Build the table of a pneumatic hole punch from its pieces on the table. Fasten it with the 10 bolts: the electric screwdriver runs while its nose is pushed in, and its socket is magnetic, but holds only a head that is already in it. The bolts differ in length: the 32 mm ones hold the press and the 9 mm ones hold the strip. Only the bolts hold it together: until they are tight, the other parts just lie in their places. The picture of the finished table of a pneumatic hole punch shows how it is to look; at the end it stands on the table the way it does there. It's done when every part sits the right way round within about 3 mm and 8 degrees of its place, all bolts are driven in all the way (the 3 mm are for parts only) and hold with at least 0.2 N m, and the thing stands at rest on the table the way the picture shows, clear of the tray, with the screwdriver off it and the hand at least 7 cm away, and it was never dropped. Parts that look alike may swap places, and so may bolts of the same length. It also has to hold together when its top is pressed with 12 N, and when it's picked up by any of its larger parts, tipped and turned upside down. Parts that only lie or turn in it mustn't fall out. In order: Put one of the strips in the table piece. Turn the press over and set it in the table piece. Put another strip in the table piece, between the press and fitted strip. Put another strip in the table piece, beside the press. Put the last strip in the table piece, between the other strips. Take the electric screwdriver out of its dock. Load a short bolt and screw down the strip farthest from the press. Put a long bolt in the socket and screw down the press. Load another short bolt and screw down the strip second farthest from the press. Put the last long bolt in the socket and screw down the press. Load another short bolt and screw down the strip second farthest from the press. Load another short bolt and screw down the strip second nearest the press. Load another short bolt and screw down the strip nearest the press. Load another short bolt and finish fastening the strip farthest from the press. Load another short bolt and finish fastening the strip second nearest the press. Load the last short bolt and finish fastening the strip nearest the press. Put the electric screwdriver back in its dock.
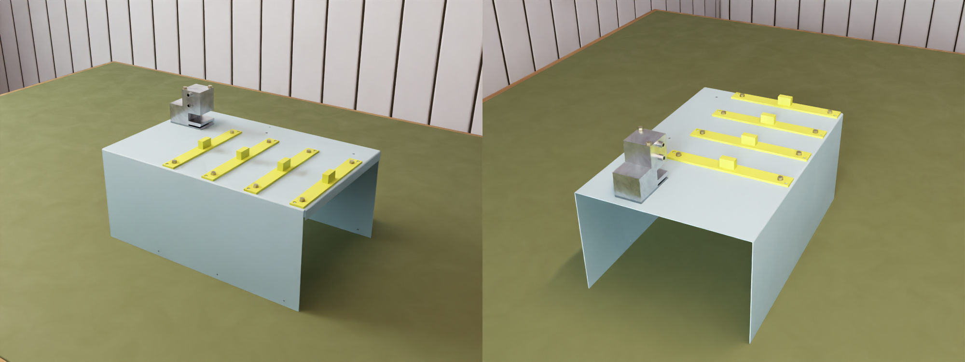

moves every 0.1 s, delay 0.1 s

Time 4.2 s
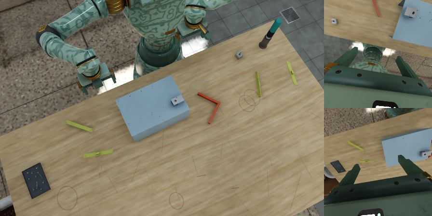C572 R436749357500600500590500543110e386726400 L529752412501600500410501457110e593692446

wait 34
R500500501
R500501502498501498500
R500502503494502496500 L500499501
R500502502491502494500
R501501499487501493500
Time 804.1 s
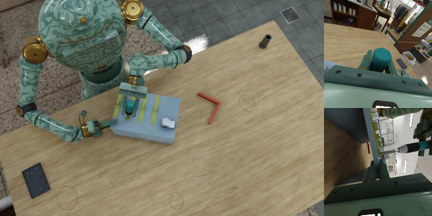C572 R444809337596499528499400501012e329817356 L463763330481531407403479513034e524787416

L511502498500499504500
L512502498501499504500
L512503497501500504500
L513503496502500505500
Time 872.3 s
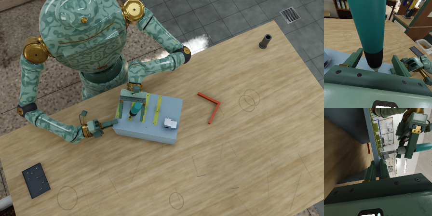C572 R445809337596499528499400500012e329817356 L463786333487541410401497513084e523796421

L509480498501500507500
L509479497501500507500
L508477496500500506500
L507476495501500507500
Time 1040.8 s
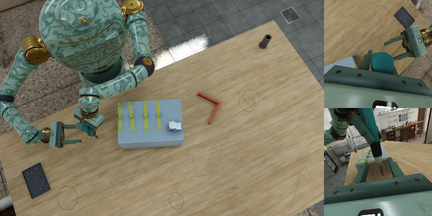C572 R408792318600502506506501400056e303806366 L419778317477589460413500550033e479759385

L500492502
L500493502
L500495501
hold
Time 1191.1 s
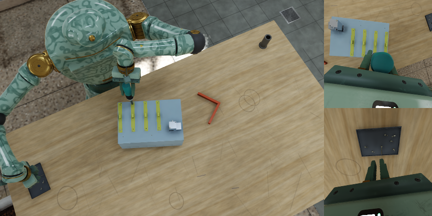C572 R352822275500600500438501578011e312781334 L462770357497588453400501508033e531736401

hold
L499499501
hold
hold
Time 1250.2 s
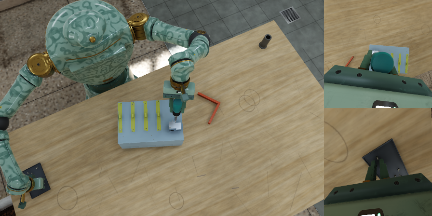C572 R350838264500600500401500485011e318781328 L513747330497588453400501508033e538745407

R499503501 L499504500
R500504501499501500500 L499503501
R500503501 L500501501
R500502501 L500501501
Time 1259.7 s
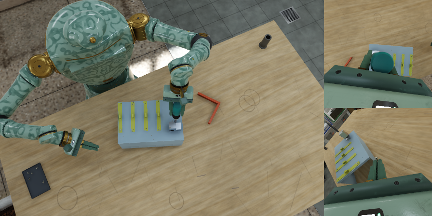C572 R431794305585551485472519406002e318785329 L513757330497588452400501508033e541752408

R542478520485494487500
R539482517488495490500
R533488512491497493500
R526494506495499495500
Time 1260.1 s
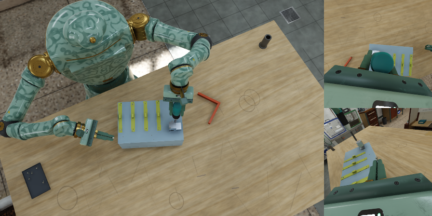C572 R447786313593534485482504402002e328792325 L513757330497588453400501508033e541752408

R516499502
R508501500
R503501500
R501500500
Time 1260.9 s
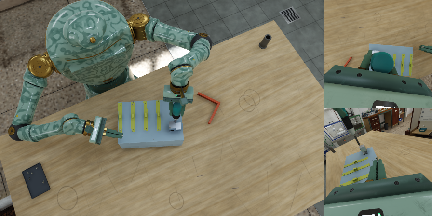C572 R455785314594529484483501401002e336796323 L513757330497588453400501508033e541752408

hold
hold
L500503500
L500504500
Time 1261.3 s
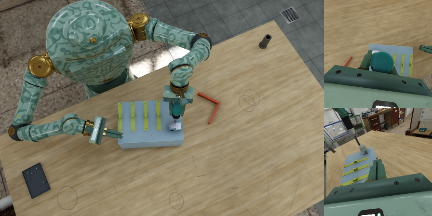C572 R455785314594529484483501401002e336796323 L513757330497588453400501508033e541752408

hold
hold
hold
hold
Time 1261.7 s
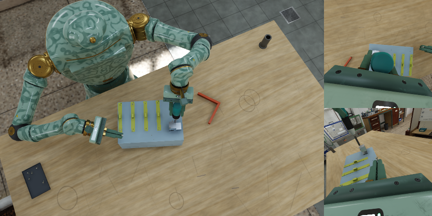C572 R455785314594529484483501401002e336796323 L513757330497588453400501508033e541752408

hold
hold
L500504500
hold
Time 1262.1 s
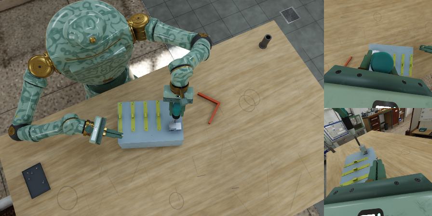C572 R455785314594529484483501401002e336796323 L513757330497588453400501508033e541752408

hold
hold
hold
hold
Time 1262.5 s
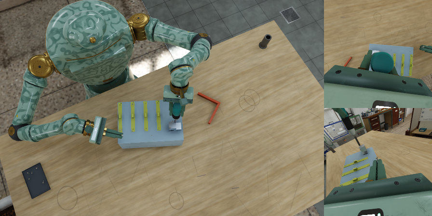C572 R455785314594529484483501401002e336796323 L513758330497588453400501508033e541752408

hold
hold
hold
hold
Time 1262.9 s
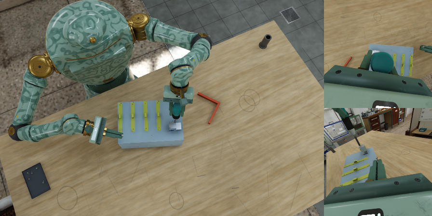C572 R455785314594529484483501401002e336796323 L513758330497588453400501508033e541752408

L500503500
hold
hold
L500504500
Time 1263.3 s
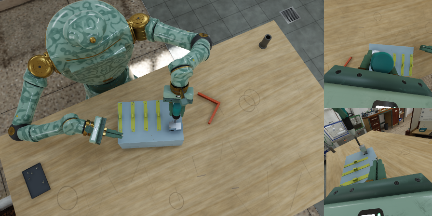C572 R455785314594529484483501401002e336796323 L513758330497588453400501508033e541752408

hold
hold
hold
hold
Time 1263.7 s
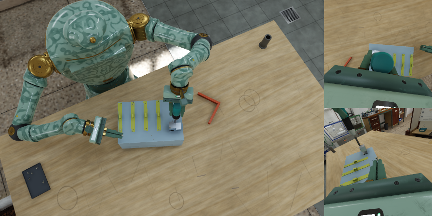C572 R455785314594529484483501401002e336796323 L513758330497588453400501508033e541753408

hold
L500504500
hold
L500504500
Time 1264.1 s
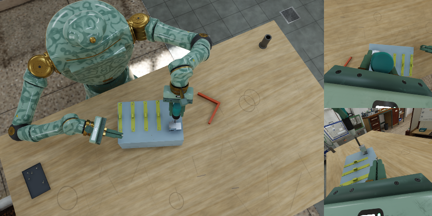C572 R455785314594529484483501401002e336796323 L513758330497588453400501508033e541753408

hold
hold
hold
hold
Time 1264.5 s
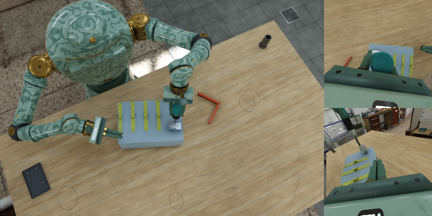C572 R455785314594529484483501401002e336796323 L513758330497588453400501507033e541753409

hold
hold
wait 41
L500503500
L500500500
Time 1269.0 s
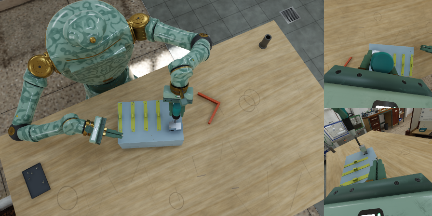C572 R455785314594529484483501401002e336796323 L513758330497588453400501508033e541753409

L500497499
L497491499
L492485498
L482480496
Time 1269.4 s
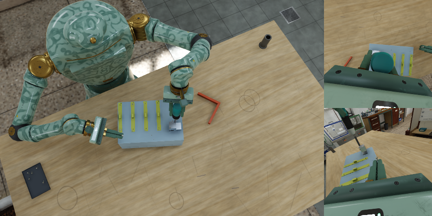C572 R455786314594529484483501401002e336796323 L513756330497589454400501508033e541751408

L475482494e487488484
L467483490
L460484488
L456485488
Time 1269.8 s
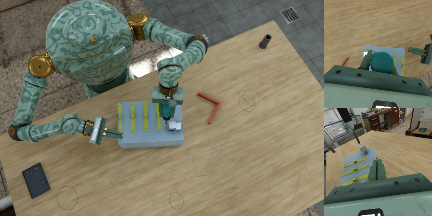C572 R455785314594529484483501401002e336795323 L501749326497589454400501508033e535745401

L456487489
L458488489
L459489488
L458488487
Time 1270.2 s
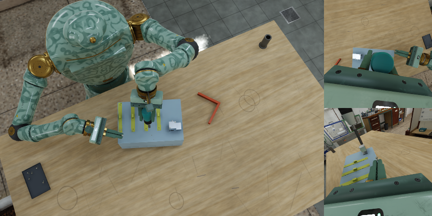C572 R455785314594529484483501401002e336795323 L482744320497589454400501508033e524737393

L458488487e467489480
L460490488
L464494490
L472498493
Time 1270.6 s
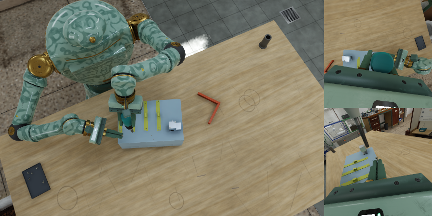C572 R455785314594529484483501401002e336795323 L463740314497589454400501508033e507730383

L479500495
L486500497
L491500498
hold
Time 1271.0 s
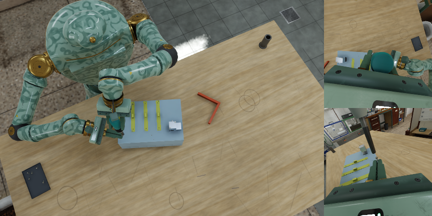C572 R455785314594529484483501401002e336795323 L456741312497588453400501508033e502730381

hold
hold
hold
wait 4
R500499501499500500508
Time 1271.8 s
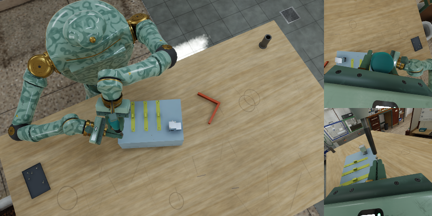C572 R455785314594529484483501401002e336795323 L456741312497588453400501508033e502730381

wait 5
R500499501500500500508
hold
hold
R499500500
hold
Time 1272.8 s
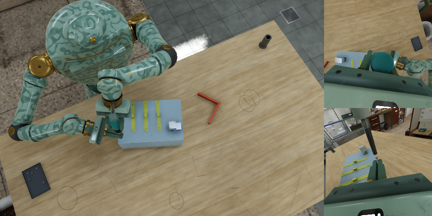C572 R455785314594529484483500401002e336795323 L456741312497588453400501508033e502730381

hold
R500499501
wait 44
L499499502
L499501502
L498503501
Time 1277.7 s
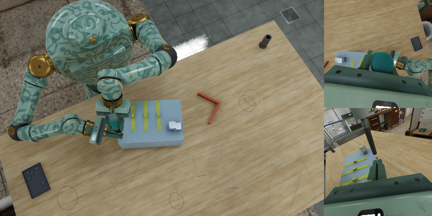C572 R455785314594529484483500401002e336795323 L455741312497588453400501508033e502730381

L498504500
L498503501
L499502502
hold
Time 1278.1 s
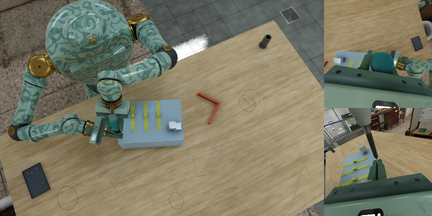C572 R455785314594529484483500401002e336795323 L455743312497588453400501508033e503731380

L499499501
L498499500
L498500500
L500500500
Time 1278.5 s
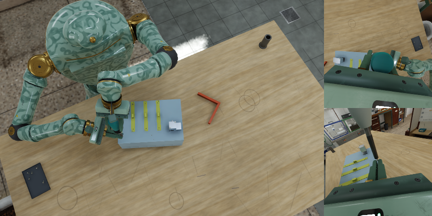C572 R455786314594529484483500401002e336795323 L454744311497588453400501508033e502731380

R500498501 L502499500
L503499501
L502499503
L500499504
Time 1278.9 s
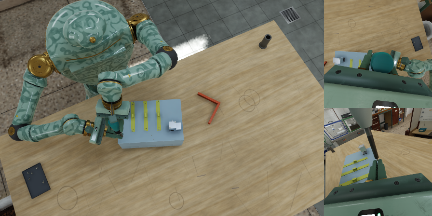C572 R455786314594529484483500401003e336795323 L455744311497588453400501508033e503731380

L498499503
L497500502
L497500502
L497500500
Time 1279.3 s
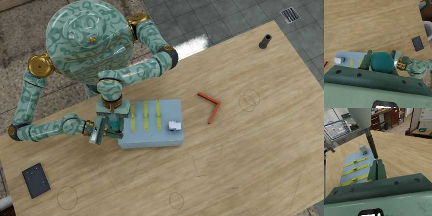C572 R455786314594529484483500401003e336795323 L455744312498588453400502508033e503731380

L498500499
L500500499
L502500500
L503500501
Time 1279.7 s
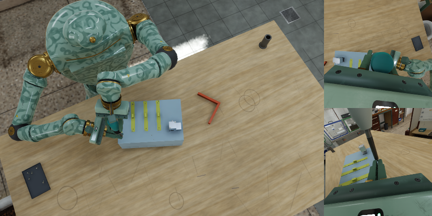C572 R455786314594529484483500401003e336795323 L454744311497589454400501508033e503732380

L502501502
L500503501
R499498501500500497500 L499504501
R499498501499499493500 L498502501
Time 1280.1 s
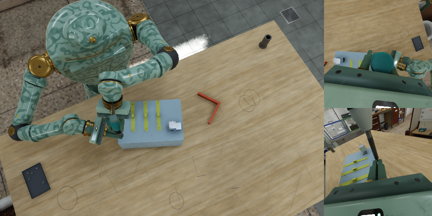C572 R455786314594529484483500401003e336796323 L455745311497588453400501508033e504732380

R500498501498499489500 L498500501
R501497500497500487500 L498499501
R501497500497501486500
R501497501498500486500 L499499502
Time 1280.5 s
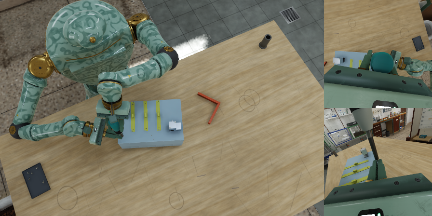C572 R455786314598514484484500401003e334803328 L455745312498588453400502508033e503732380

R501498501498500489500
R500498501499500494500 L500501501
L500503501
L500503501
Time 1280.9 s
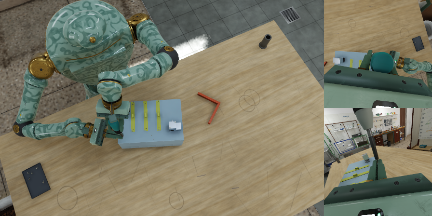C572 R455786314599502484484500401003e333808330 L455746312497588453400501508033e504732380

L500503501
hold
L499502501
hold
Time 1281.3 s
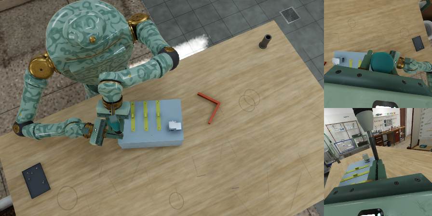C572 R455786314599502484484500401003e333808331 L455746312497588453400501508033e504733380

R500497501 L500500501
L500497501
L500496500
L499497500
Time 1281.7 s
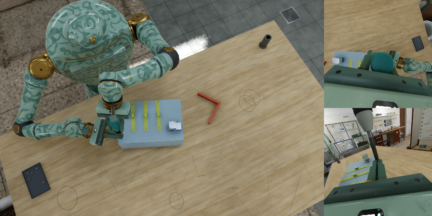C572 R455786314599502483483500401003e334808330 L455746312497588453400501508033e504732380

L499498501
hold
hold
hold
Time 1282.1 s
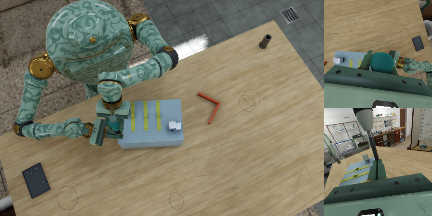C572 R455785314599502484484500401002e334808330 L455745312497588453400501508033e503732380

hold
hold
hold
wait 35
R500500501500500500515
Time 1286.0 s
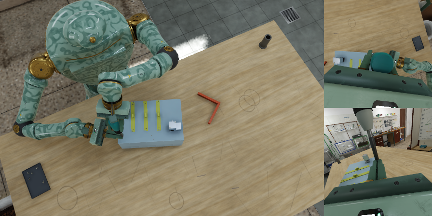C572 R455785314599502484484500401002e334808330 L455745312497588453400501508033e503732380

R500500501500500500507
hold
hold
R499499501
R496500501
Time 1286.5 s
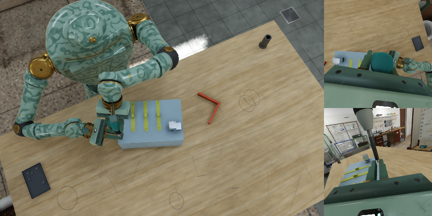C572 R455785314599502484484500401008e334808331 L455745312497588453400501508033e503732380

R491501501500500501500
R484504500501500503500
R475507498503500505500
R466512495506501509500
